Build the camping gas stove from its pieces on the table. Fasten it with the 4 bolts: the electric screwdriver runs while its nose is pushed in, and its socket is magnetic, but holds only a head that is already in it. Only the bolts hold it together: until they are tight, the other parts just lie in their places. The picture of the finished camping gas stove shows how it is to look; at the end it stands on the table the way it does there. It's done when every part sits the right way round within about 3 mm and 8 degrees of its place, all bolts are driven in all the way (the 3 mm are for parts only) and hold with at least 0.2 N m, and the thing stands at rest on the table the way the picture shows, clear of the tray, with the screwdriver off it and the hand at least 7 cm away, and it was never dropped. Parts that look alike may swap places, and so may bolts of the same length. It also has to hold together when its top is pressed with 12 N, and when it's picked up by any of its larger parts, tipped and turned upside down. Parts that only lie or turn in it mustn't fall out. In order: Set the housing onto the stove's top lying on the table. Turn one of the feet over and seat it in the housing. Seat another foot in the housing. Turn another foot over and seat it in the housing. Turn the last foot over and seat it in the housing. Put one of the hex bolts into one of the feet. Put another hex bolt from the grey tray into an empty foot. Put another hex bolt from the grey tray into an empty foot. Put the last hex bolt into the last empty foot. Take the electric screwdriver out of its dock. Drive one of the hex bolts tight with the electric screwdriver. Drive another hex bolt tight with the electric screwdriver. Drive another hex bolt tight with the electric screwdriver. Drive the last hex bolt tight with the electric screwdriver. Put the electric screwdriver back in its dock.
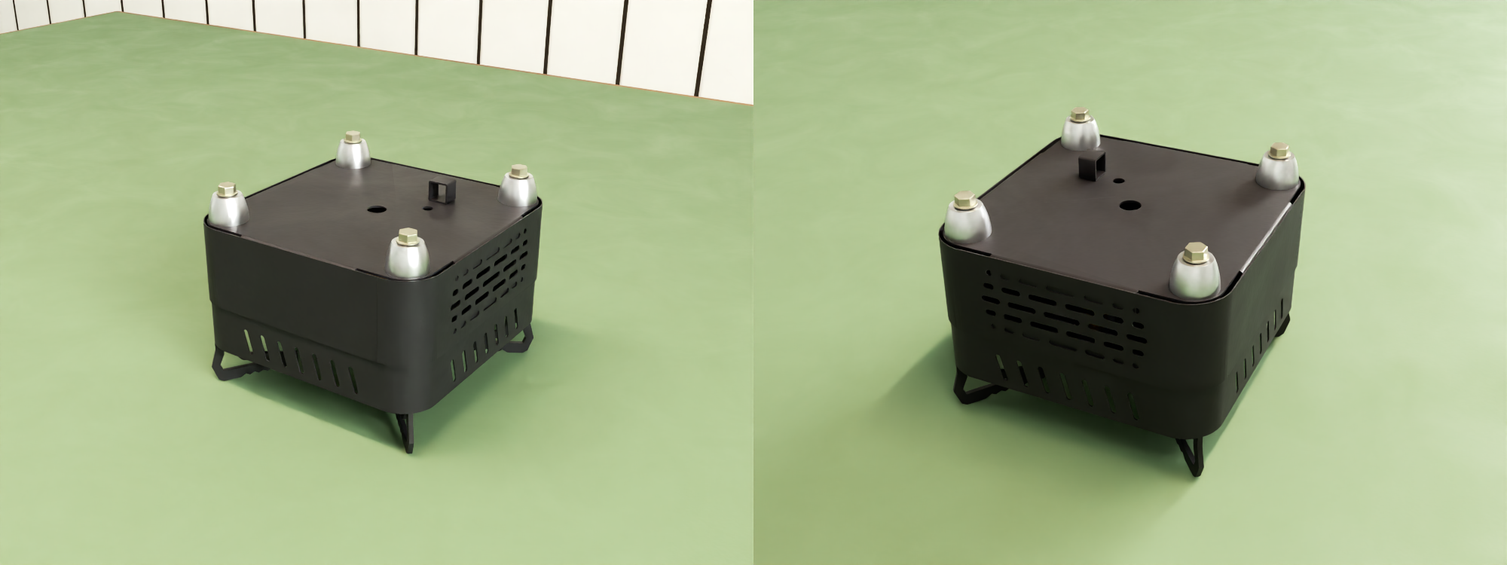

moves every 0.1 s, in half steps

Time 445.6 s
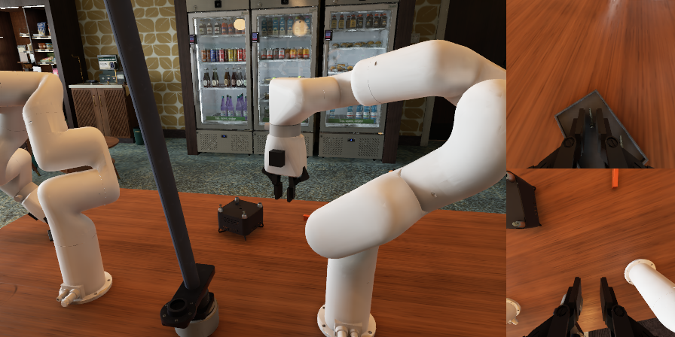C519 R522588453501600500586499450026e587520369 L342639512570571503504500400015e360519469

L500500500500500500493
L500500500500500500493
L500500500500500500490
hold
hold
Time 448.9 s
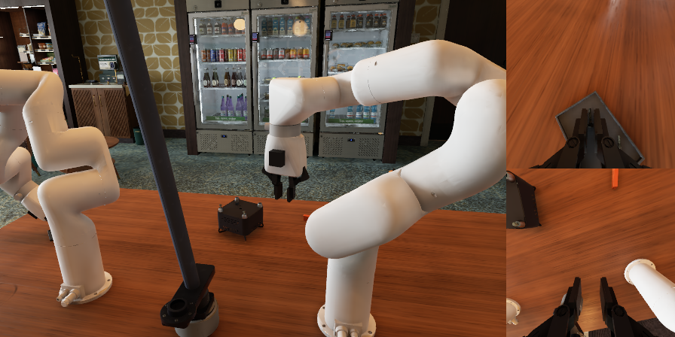C519 R522588453501600500586499450026e587520369 L342637512570571503505500400008e361518468

L524470502500500507500
L540468503502502513500
L558472504502502517500
L574478504501502522500
L588480505504502525500
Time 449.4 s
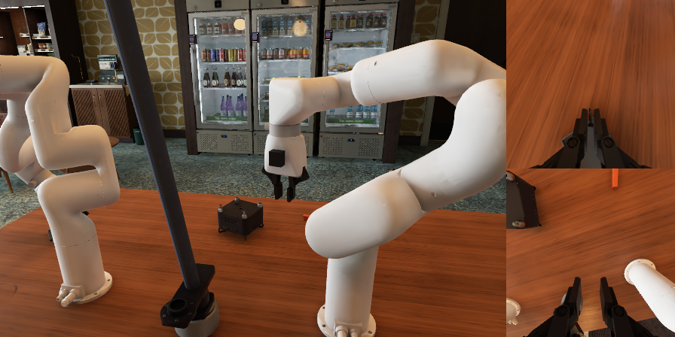C519 R522588453501600500586499450026e587520369 L355629513561579503503501400008e374509457

L594482506505502528500
L596486505503502527500
L595488504503504527500
L597486508505504528500
L597486508505502528500
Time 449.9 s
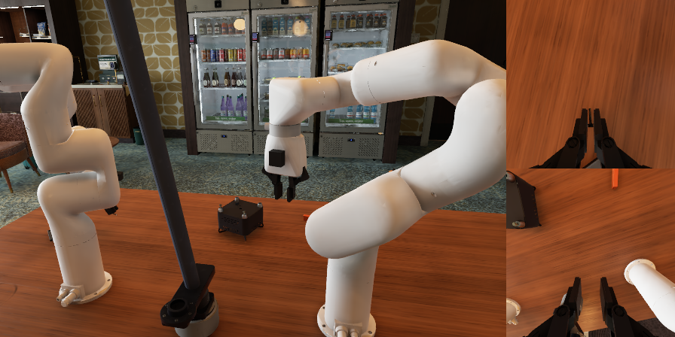C519 R522588453501600500586499450026e587520369 L381625515539592505500505400008e390503436

L595486507503502527500
L595484507503504527500
L597484508503504527500
L595486507501504526500
L594486509501504526500
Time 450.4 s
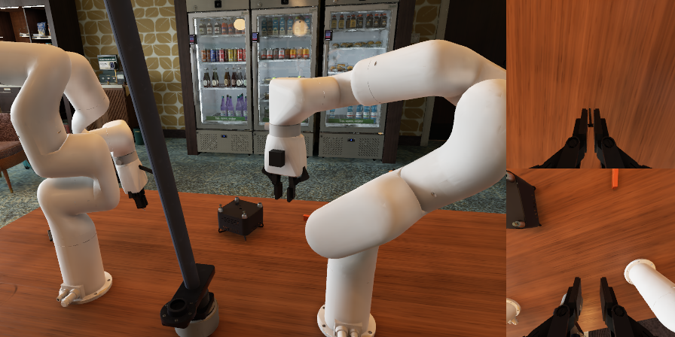C519 R522588453501600500586499450026e587520369 L407621517514599506495506400008e396504425

L599484509503504527500
L593486508501502526500
L594486509501504526500e518500533
L597484508500504528500
L595486504498502527500
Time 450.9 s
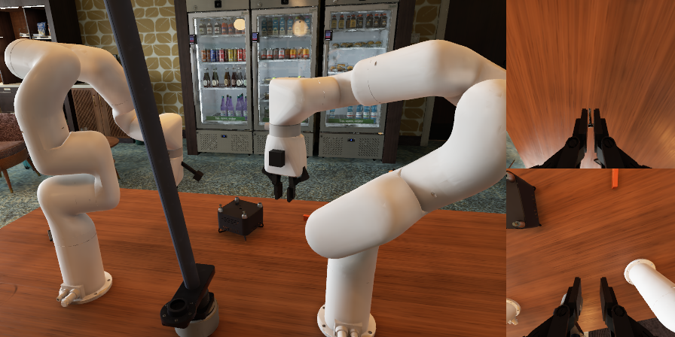C519 R522588453501600500586499450026e587520369 L433617519488599507490505401008e400504432

L597484503498502527500
L596484505498502527500
L595482507500504528500
L594482509500504528500
L599484509499502530500
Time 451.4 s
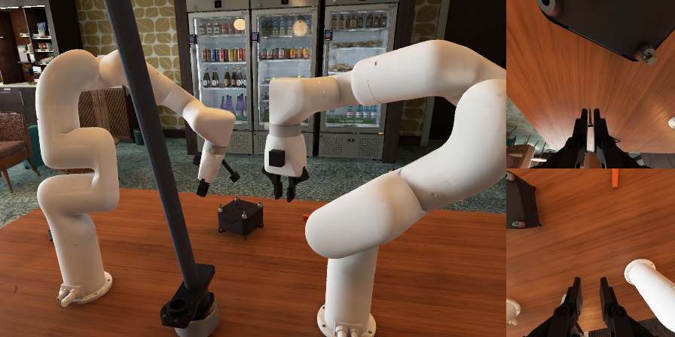C519 R522588453501600500586499450026e587520369 L460613520465593507486502401008e400509463

L596486510499502530500
L591490507499502530500
L589490506498504527500
L575500502498504524500
L561510503500502521500
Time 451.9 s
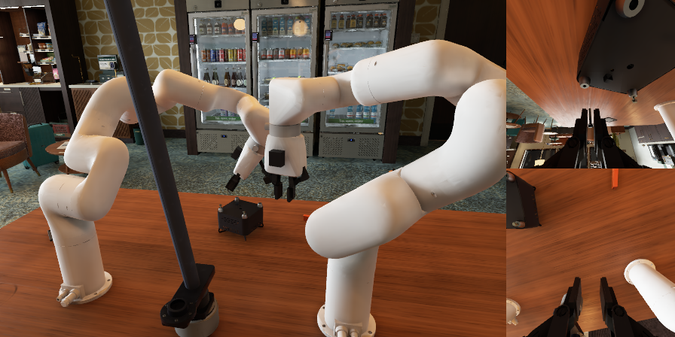C519 R522588453501600500586499450026e587520369 L484609523444583506484497401008e424530481

L541518501500502516500
L524520498
L512516500500502504500
L504512500
L501510498
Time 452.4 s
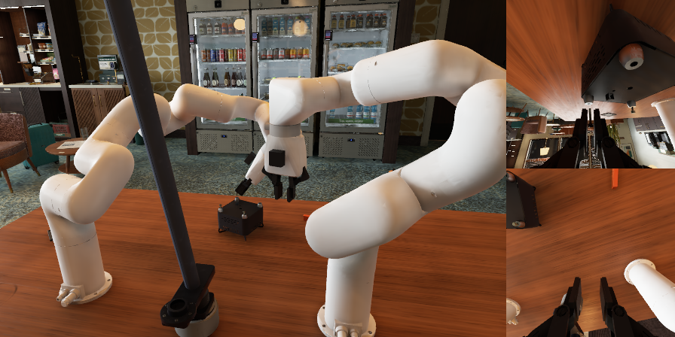C519 R522588453501600500586499450026e587520369 L490614523438578506484495401008e435540481

hold
hold
hold
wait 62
L502502501
L501504503499500497500
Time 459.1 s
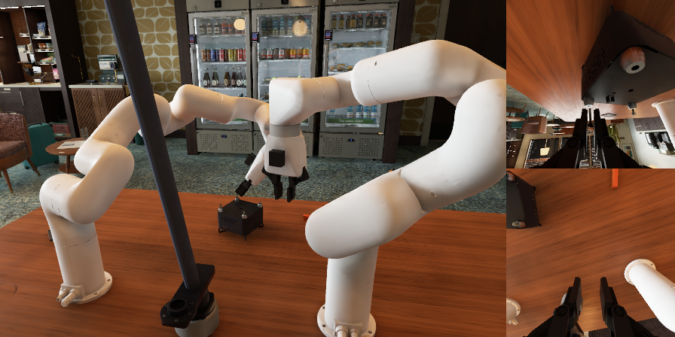C519 R522588453501600500586499450026e587520369 L490615523438578506484495401008e435540481

L501506503
L501506503
L501508498
L498510499
L498508499
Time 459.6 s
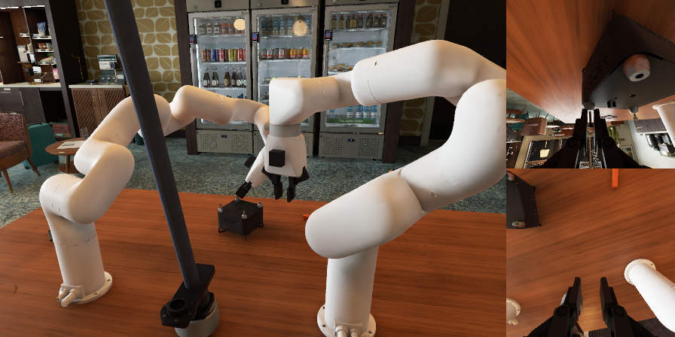C519 R522588453501600500586499450026e587520369 L490617523439579506484495401008e434540482

L497508501
L500508500
L502508501
L500508500
L500508500
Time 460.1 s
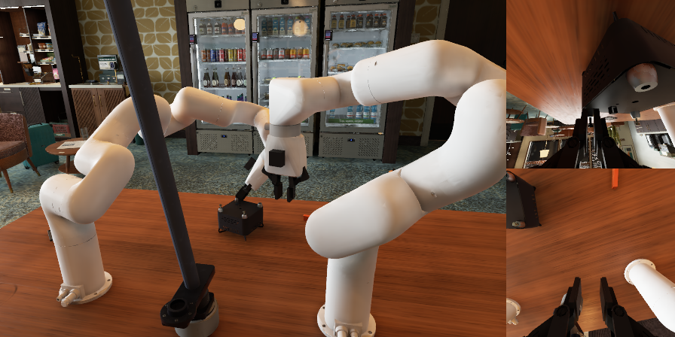C519 R522588453501600500586499450026e587520369 L490619523439579506484495401008e434541482

hold
L500500500
hold
hold
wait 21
L500498500500500500514
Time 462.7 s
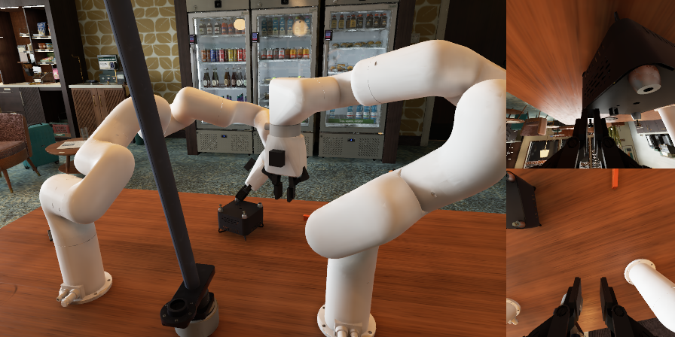C519 R522588453501600500586499450026e587520369 L490619523439579506483495401008e434541482

L500498500500500500508
hold
hold
hold
hold
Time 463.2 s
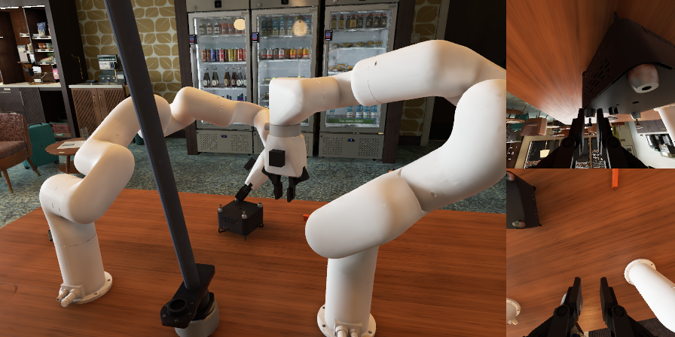C519 R522588453501600500586499450026e587520369 L490619523439579506483495401016e434541482

hold
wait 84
L503494499
L503488499
L498480499
L491476499499498497503
